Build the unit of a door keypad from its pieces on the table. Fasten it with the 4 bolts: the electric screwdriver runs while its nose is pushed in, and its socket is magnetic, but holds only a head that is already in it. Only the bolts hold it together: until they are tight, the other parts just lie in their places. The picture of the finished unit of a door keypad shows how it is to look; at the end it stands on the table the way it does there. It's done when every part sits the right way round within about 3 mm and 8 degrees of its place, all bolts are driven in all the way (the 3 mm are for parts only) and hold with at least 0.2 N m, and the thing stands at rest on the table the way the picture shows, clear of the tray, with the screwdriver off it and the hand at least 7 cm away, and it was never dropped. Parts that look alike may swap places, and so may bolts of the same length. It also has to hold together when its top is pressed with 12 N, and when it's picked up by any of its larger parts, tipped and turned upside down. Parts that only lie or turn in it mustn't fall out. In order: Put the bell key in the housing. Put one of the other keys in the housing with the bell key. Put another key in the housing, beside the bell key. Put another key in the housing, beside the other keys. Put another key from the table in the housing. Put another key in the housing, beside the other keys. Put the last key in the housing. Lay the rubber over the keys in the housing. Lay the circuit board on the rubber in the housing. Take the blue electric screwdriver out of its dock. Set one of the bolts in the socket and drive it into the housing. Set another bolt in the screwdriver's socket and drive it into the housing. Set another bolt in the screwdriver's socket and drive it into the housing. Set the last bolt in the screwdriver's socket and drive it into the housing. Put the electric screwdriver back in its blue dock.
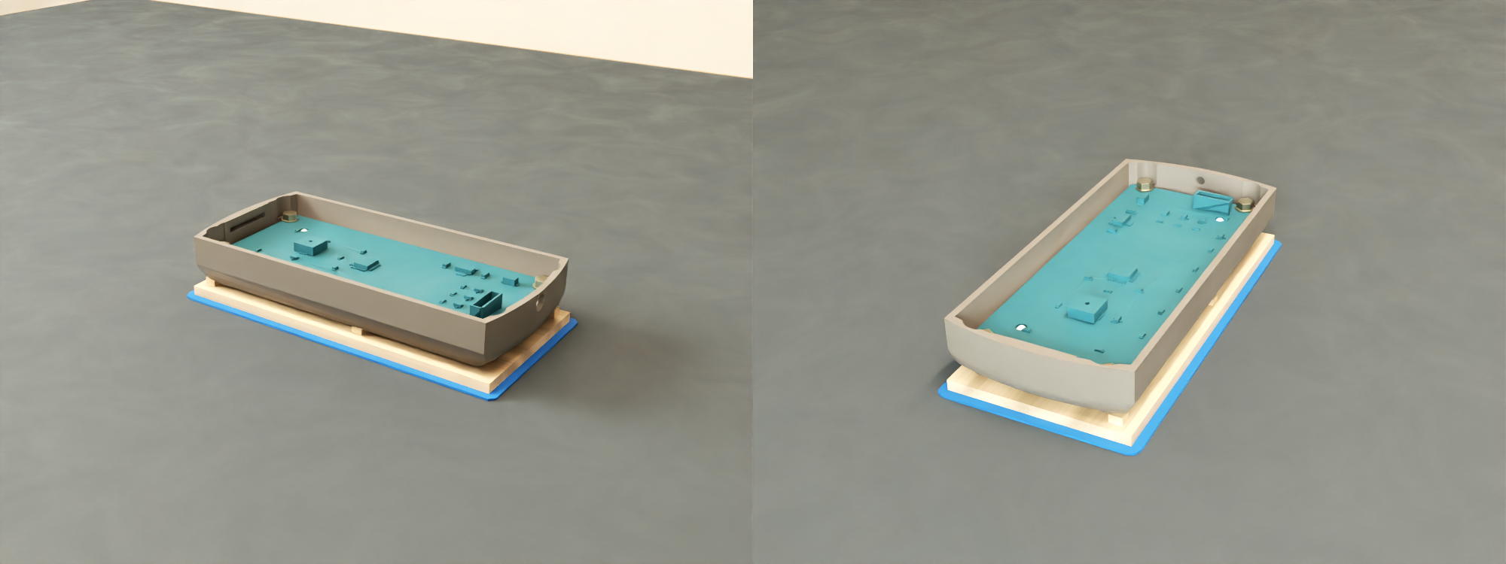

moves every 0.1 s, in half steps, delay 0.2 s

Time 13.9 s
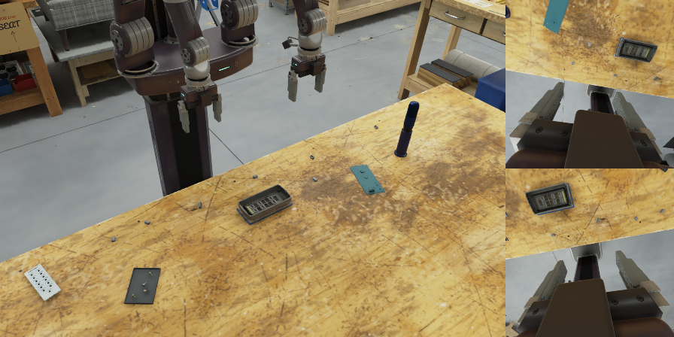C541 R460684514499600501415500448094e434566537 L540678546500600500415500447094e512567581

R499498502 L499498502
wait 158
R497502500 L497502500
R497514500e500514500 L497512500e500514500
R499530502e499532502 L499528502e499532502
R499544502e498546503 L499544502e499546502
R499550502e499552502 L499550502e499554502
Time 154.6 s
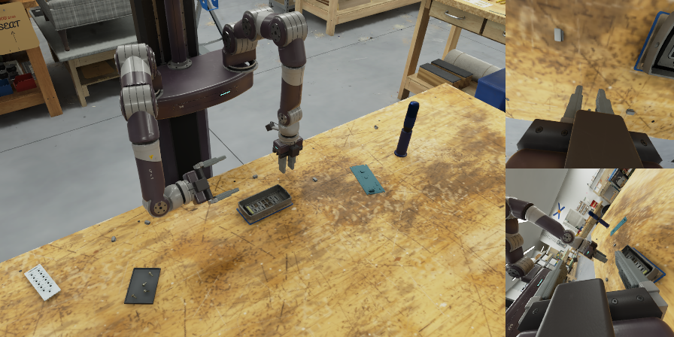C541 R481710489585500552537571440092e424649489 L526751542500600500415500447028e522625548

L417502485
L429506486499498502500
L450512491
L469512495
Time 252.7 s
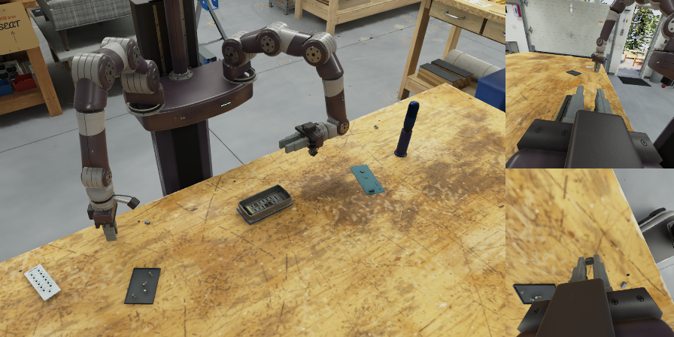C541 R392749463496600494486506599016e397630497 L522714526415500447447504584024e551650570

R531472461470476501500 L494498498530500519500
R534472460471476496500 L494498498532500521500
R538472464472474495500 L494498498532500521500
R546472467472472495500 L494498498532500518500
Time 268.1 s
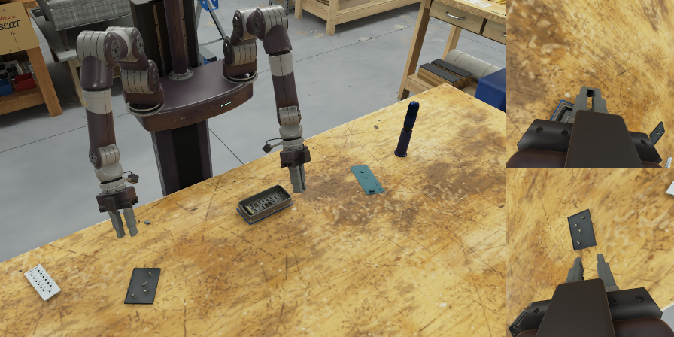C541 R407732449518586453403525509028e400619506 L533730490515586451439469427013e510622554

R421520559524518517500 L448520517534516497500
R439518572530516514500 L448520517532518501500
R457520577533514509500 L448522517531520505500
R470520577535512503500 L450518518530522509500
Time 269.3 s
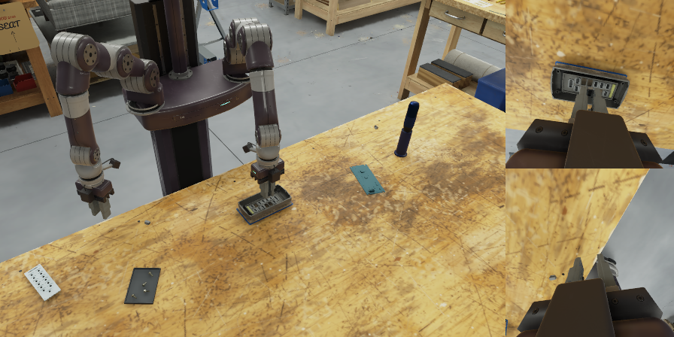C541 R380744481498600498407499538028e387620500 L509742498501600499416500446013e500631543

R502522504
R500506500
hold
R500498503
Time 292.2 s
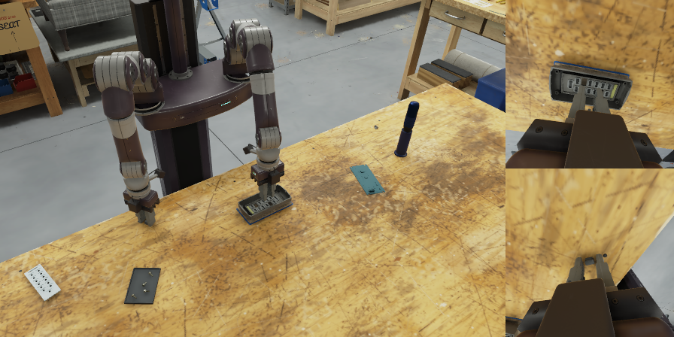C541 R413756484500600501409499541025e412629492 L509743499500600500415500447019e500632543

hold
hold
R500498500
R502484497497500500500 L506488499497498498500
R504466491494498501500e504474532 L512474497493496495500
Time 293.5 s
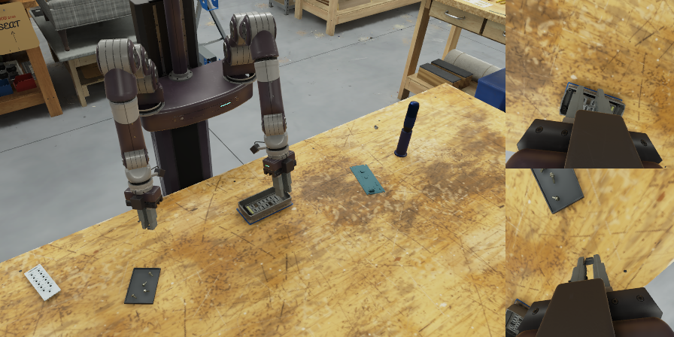C541 R419745468506597477403512523016e414621498 L522735494515596476425495434024e503625549

R580472488490472473500 L547478489467488506500
R580476495493472473500 L538480488465488507500
R576476503495472472500 L523482485466490510500
R573474508495472472500 L503484485470492515500
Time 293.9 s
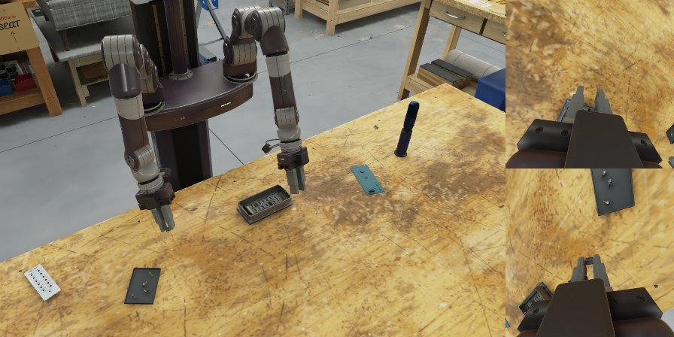C541 R437738461529590469405531500016e416619499 L534731490516586452434474430024e509623554

R570474516495472472500 L485486490474496523500
R568476522497470473500 L473488493476500527500
R566478532499470474500 L465488497481504530500
R562478540499470474500 L459486502484506533500
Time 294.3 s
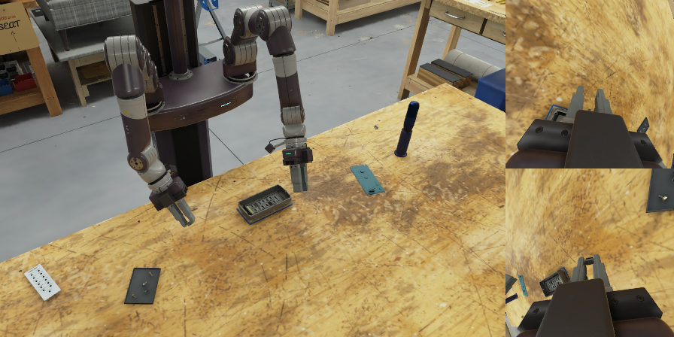C541 R453733463552582474415548480016e418620499 L533727487508576435442451435024e513623556

R556478545500470476500 L454488509490508535500
R554476548500468476500 L452488515493508537500
R550476551500468476500 L452490519496510536500
R547478551500468476500 L452490522499510536500
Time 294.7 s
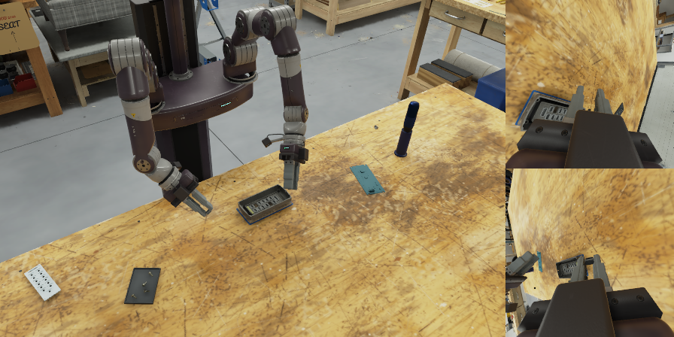C541 R466728470569571487430561463016e420621498 L524725488488568428454432443024e517623557

R543480553500468476500 L455490525502510536500
R538482554500468476500 L457490526502512536500
R533482553500468476500 L460492528504512535500
R529484553500470476500 L463492530504512535500
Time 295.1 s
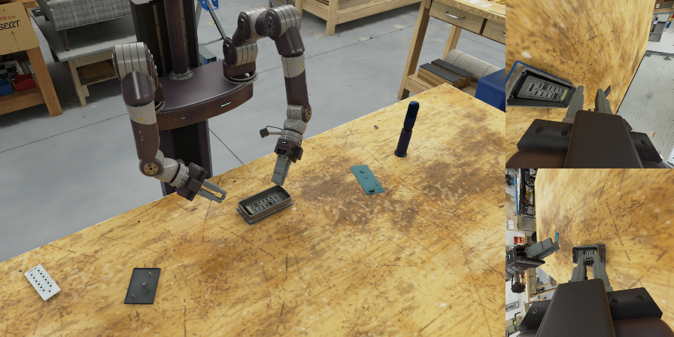C541 R475724479580559502449570450016e423624497 L516723491469563429468422446024e520623557

R525484555500470476500 L465492532504512535500
R523482554499470474500 L467490533507512535500
R522482548499472474500 L468490534507514535500
R520482541500474473500 L472490532504514535500
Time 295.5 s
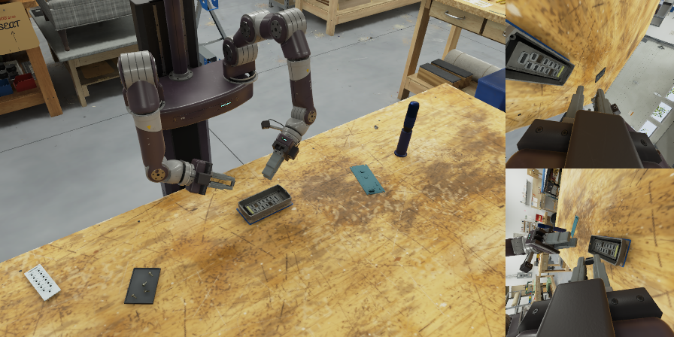C541 R482721492587543523478577440016e425628495 L507721498445553435487418445024e524626557

R518484537499476470500 L478490531504512535500
R516486533498476469500 L482490532504510535500
R516486526499478467500 L489490529503510534500
R515488523499482467500 L494490525502510536500
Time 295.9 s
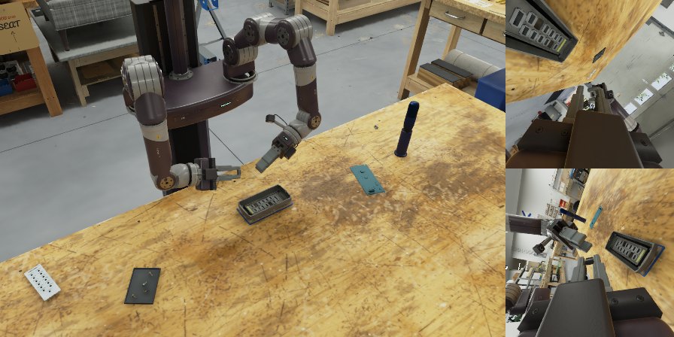C541 R487717500588525540506578438016e429635492 L501718505428538442503419442024e529631557

R518490520501486468500 L499490522500508537500
R520492520500490473500 L504492518500504537500
R524496522500494483500 L505492513502502536500
R527496524 L502490511499500536500
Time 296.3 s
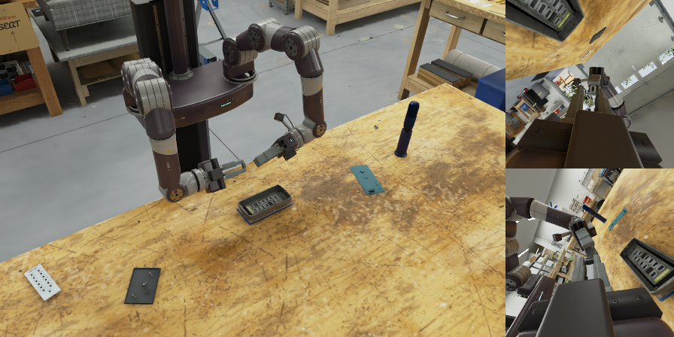C541 R491715504586505551532573440016e433645490 L501716510417518447521423440024e535639557

R520498517 L490492500499498526500
L477496491
R499498502 L477498488
L488498496500500500500
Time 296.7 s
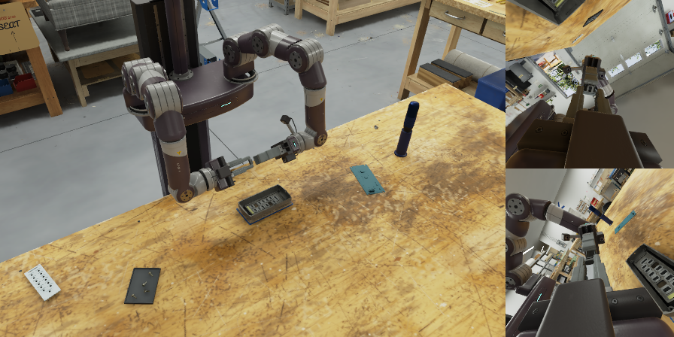C541 R495715508585500553537571440016e439648491 L501715511415501447536429440024e538648556

L497498500
hold
hold
hold
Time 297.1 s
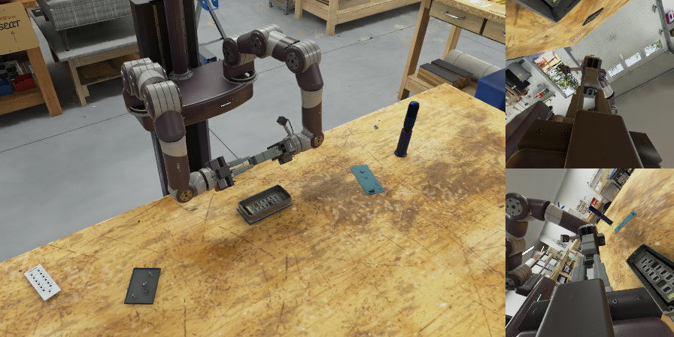C541 R495715508585500552537571440016e439648491 L498715509415500447537430440024e536648554

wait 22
L498500499500500500494
L498500496
L496500492
L493500493
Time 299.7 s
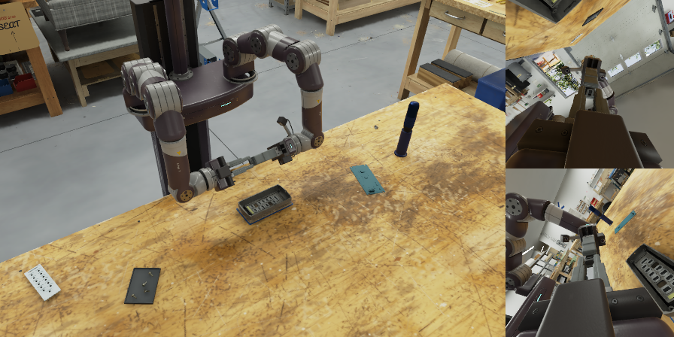C541 R495715508585500552537571440016e439648491 L498715509415500447537430440018e536649554

L492500494
L494500498
L496500499
L496498499
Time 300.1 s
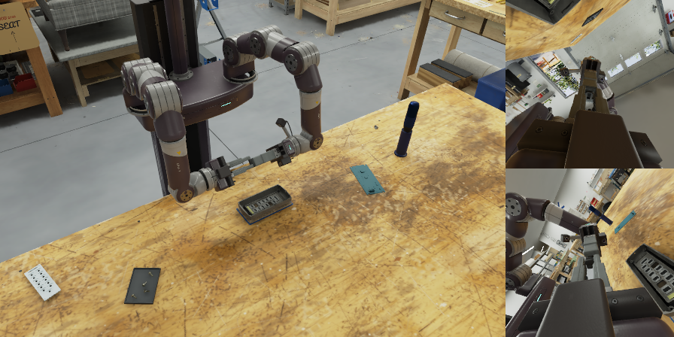C541 R495715508585500552537571440016e439648491 L497715507415500447537430440018e535649553

L494498498
hold
R499498502 L499498502
hold
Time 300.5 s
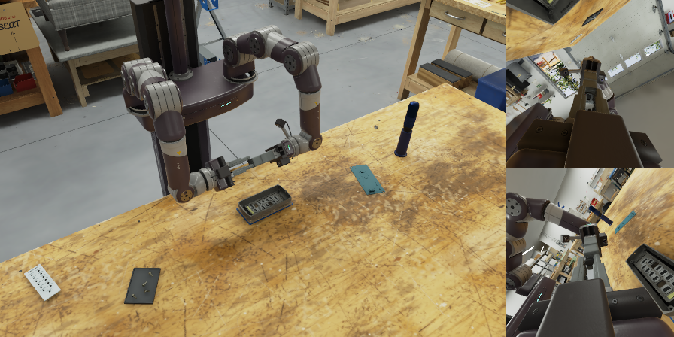C541 R495715508585500552537571440016e439648491 L496715507415500447537430440018e534649552

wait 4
L499500502500500500482
hold
hold
hold
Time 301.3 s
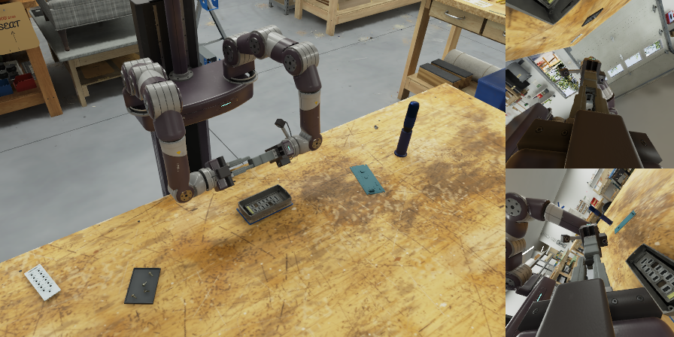C541 R495715508585500553537571440016e439648491 L496716507415500447537430440013e534649552

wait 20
R499498502500500500515
R499498502500500500514
hold
hold
R497498500 L502498504
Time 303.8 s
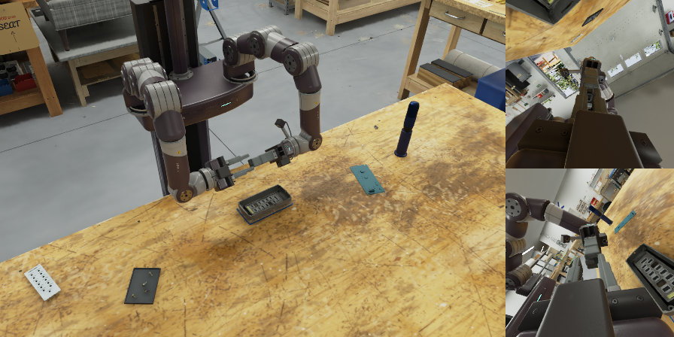C541 R495715508585500552536571440031e439647491 L496716507415500447537430440013e534649552

R480498490 L512498511498500496500
R457500477 L520498514500502490500
R435500463 L511502508501502478500
R421500453 L498506499499500467500
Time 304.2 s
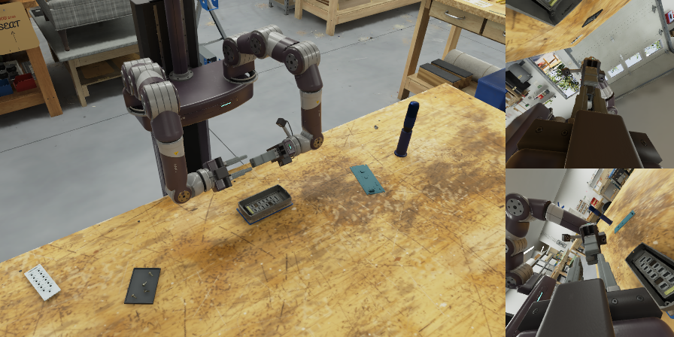C541 R494715507585500552536571440030e437647491 L497716508415501447537429440013e535649553

R413500450 L489508492500500463500
R416498452 L490508486500498463500
R435496463 L497508480498494462500
R459498475 L504510478498492462500
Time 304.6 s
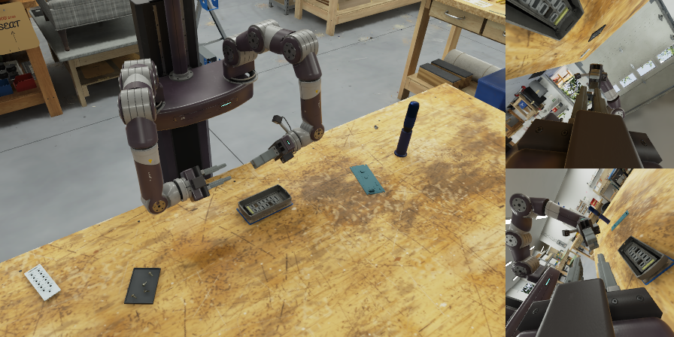C541 R478715497585500552536571440030e423649486 L498717508417518447521423440013e533641555

R481498489 L510510473497490463500
L517508470496490465500
L521506471496490465500
L527506470494488464500
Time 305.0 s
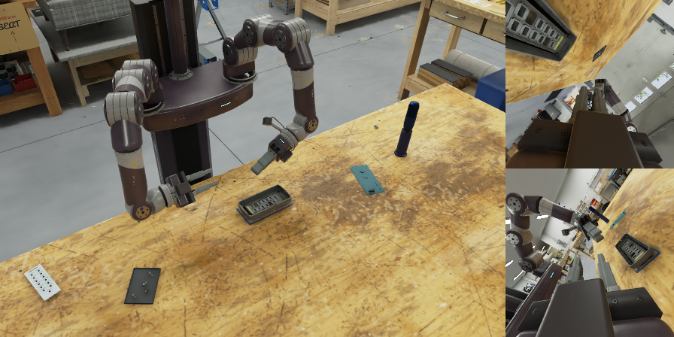C541 R468715491585500552537571440030e415650484 L498720502428539442502418442013e527632555

L529506469494488464500
R499498502 L531508471494488464500
L534508470494488464500
L537506472495488462500
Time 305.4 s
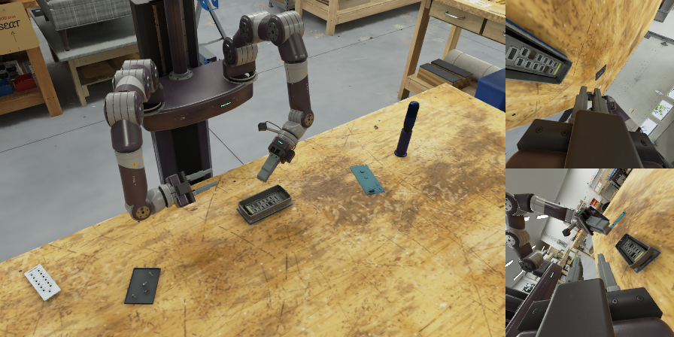C541 R468715491585500552537571440030e415650484 L505722494447555435483418445013e522627555

L540506475497488463500
L541508478497488463500
L543508481500490463500
L545510485501490461500
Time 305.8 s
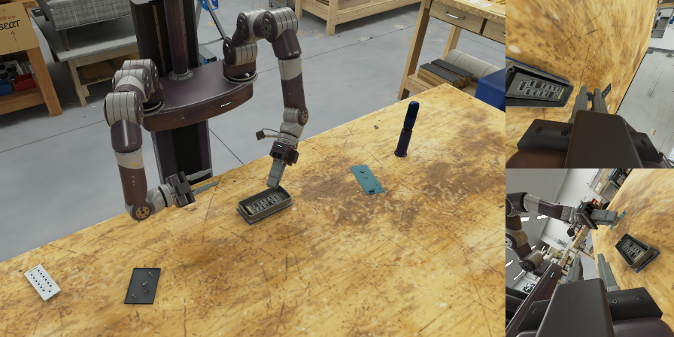C541 R468715491585500552537571440030e415650484 L513724488469564430466424445013e518624555

L544510490505492462500
L543510494510492463500
L539510501514494466500
L535512506519496467500
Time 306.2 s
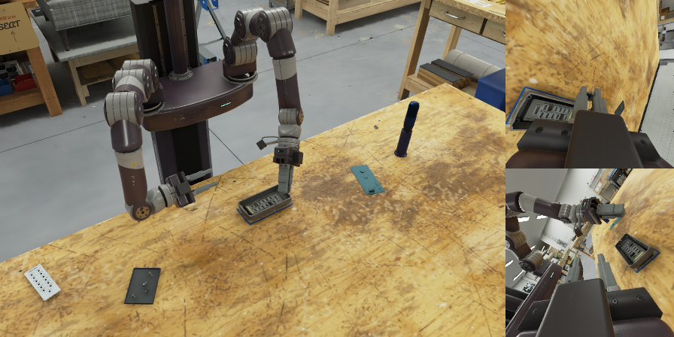C541 R468715491585500552537571440030e415650484 L522726485492571430449437441013e514624555

L523512512524500470500
L510514517529504477500
L489516519533508482500
L473516517534510487500
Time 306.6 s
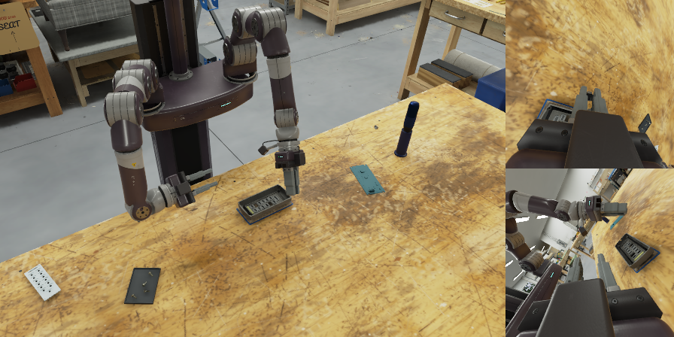C541 R468715491585500552537571440030e415650484 L528729486509579440439456434013e510624554

L457518516534512490500
L446522518535514493500e469500461
L442520520532516496500
L441520524533516499500
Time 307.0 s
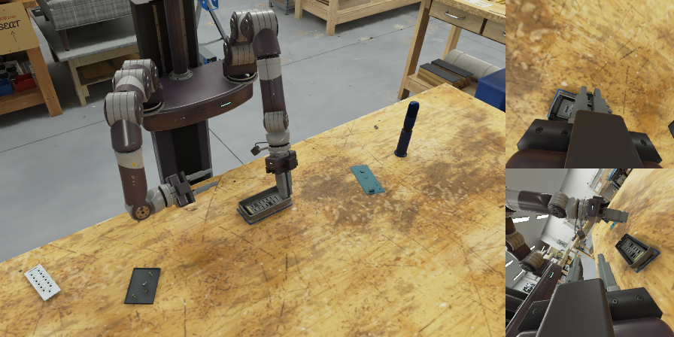C541 R468715491585500552537571440030e415650484 L521734489514592463430483431013e504624551

L441522527533516506500
L441518524531518512500
L446520523528520515500
L456522520526520516500
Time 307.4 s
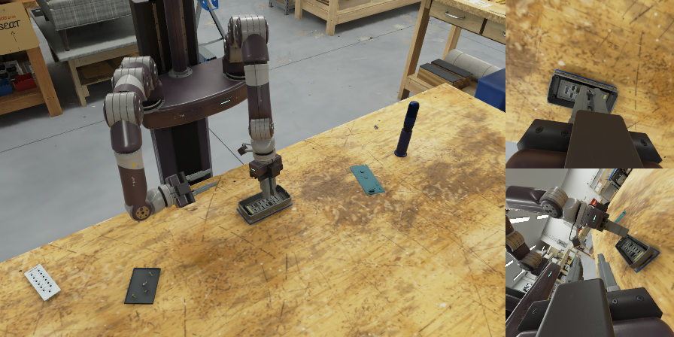C541 R468715491585500552537571440030e415650484 L509738494510598485422498438013e497625545

L472528515516512512500
L487530508
L495520504
hold
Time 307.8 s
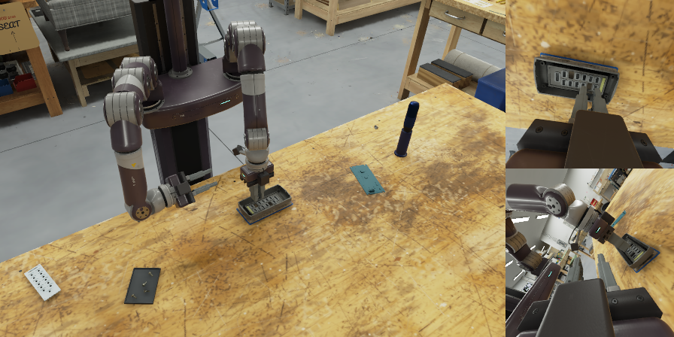C541 R468715491585500552537571440030e415650484 L500744497500600500415500447013e495631541

L500498503500500500500
hold
hold
hold
hold
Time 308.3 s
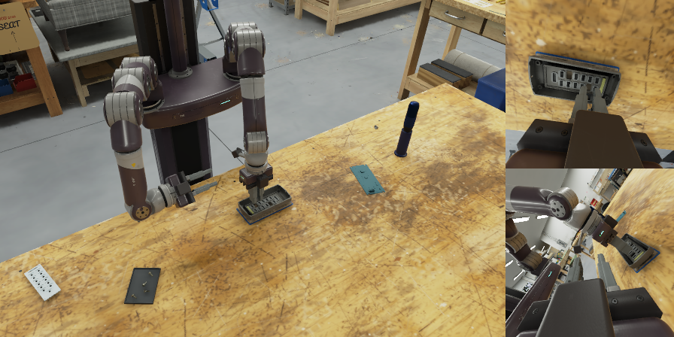C541 R468715491585500552537571440030e415650484 L500746497500600500415500447013e495633540

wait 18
L502504501
L503518502
L503528502497502500500
L502524504
L502512504
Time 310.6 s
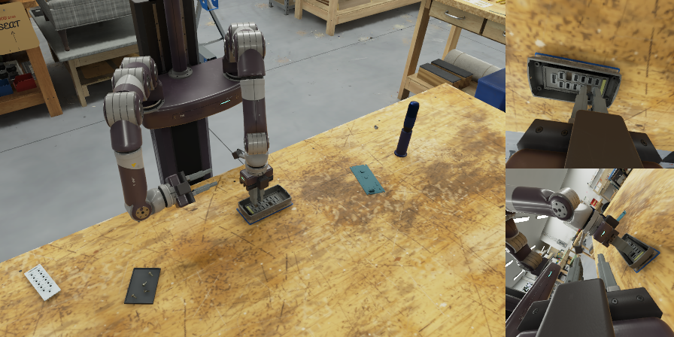C541 R468715491585500552537571440030e415650484 L500747497500600500415500447013e495635539

L502508504
L500506503
hold
hold
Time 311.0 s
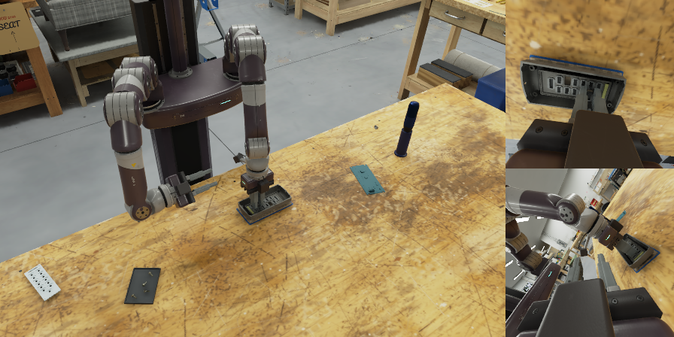C541 R468715491585500552537571440030e415650484 L501751497500600499415500448013e496637538

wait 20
L499500502
hold
L499500502
L499500502
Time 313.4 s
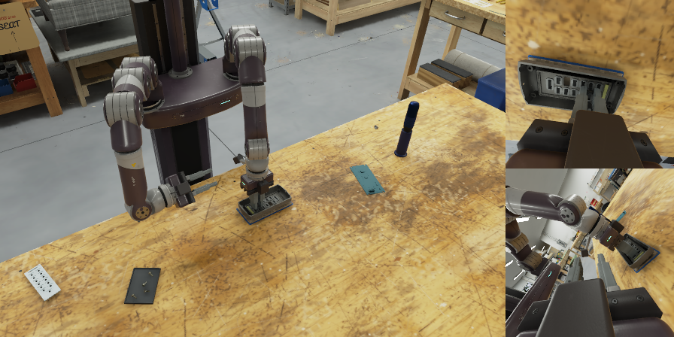C541 R468715491585500552537571440030e415650484 L500752497500600499415500448013e496638538

hold
L502500501
L503502502
hold
hold
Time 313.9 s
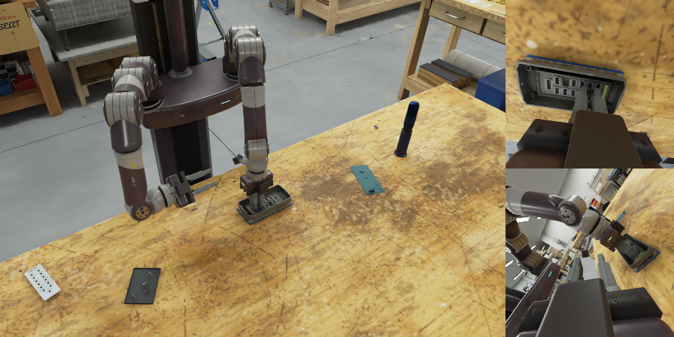C541 R468715491585500552537571440030e415650484 L500752497500600499415500448013e496638538

L500500503
L499500504
hold
L500500503
hold
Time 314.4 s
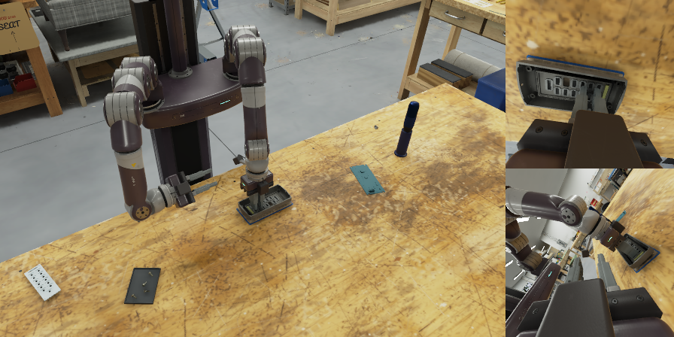C541 R468715491585500552537571440030e415650484 L500753497500600499415500448013e496638538

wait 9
L500500503500500500515
L500500503500500500506
hold
hold
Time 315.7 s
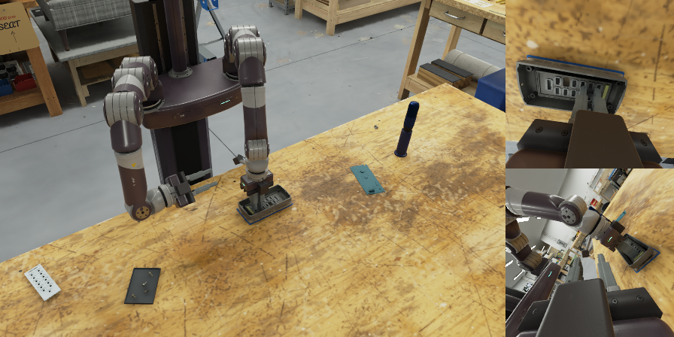C541 R468715491585500552537571440030e415650484 L500753497500600499415500448013e496638538

L502496501
L502478501
L500458500
L499452502
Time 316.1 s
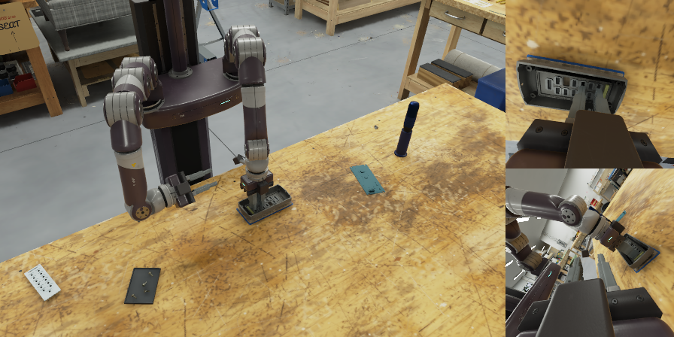C541 R468715491585500552537571440030e415650484 L500753497500600500415500448019e496638538

L498460503
L499476502
hold
hold
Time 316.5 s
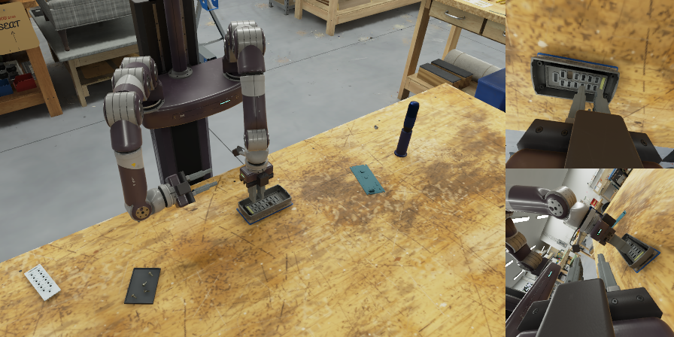C541 R468715491585500552537571440030e415650484 L500744497500600499415500448019e495632540

hold
hold
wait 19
B503506500
B509517500
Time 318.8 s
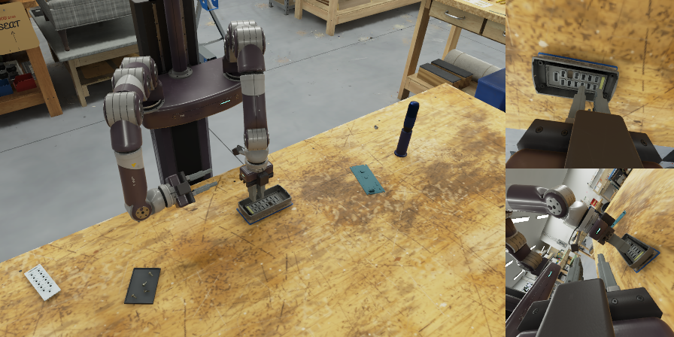C541 R468715491585500552537571440030e415650484 L500743497500600500415500448019e495631541

B513526500
B513525500
B508515500
hold
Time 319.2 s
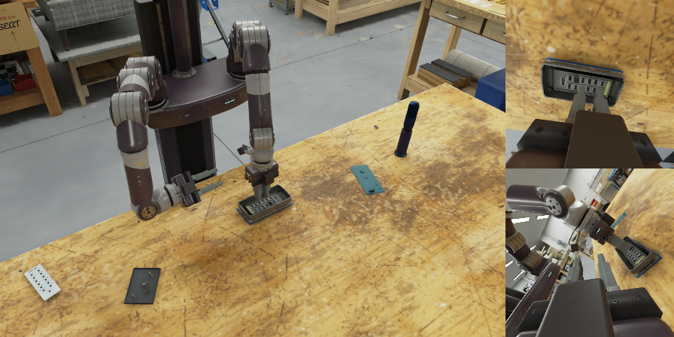C541 R474715491585500552537571440030e422650484 L507743498500600500415500448019e502631541

hold
hold
hold
hold
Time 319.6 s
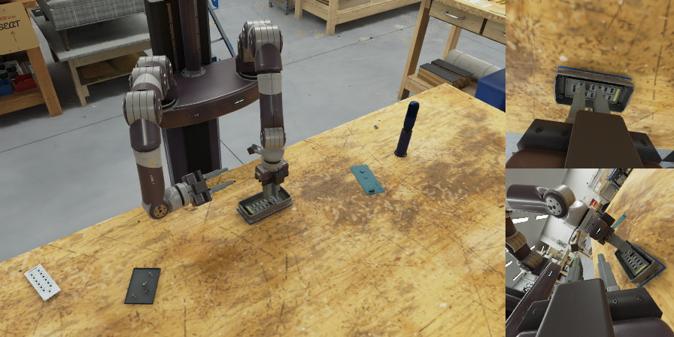C541 R479715492585500552537571440030e426650484 L511743498500600499415500448019e506631542

hold
hold
hold
L500498503
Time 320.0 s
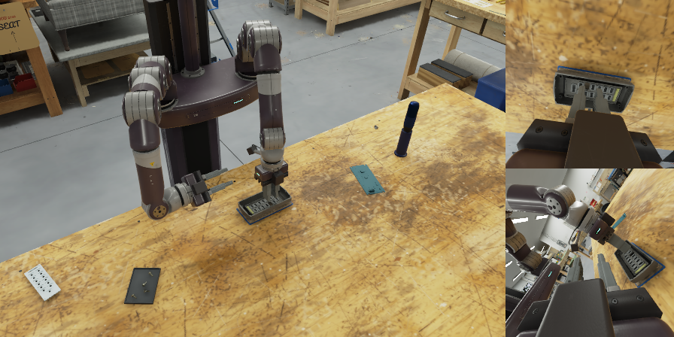C541 R479715492585500552537571440030e426650484 L512743498500600500415500448019e506631541

hold
hold
hold
R500496503 L499496502
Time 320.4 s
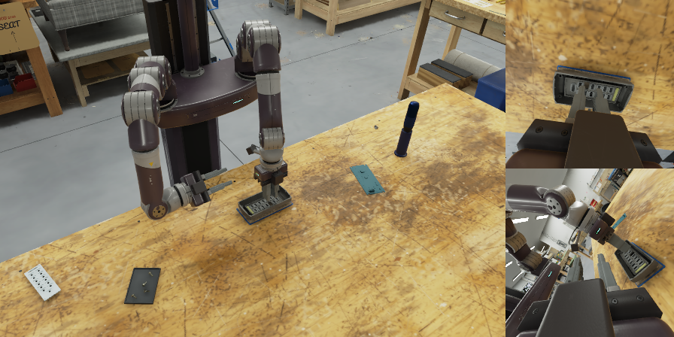C541 R479715492585500552537571440030e426650484 L511743498500600499415500448019e506631541

R500486503 L499486502
R500468503 L500468503e501472498
R500454503 L500454503e501456496
R500448503 L500448503e501450496
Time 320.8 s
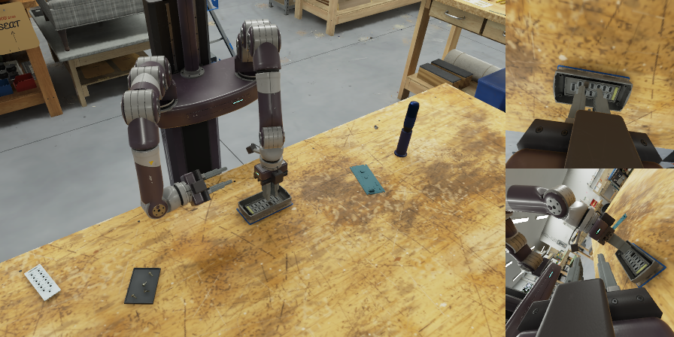C541 R479713492585500552537571440030e426649485 L511741498500600499415500448019e506630542

R500450503e501452496 L500450503e501454498
R500454503 L500456503e501458498
R499470504 L500470503
R500486503 L500486503
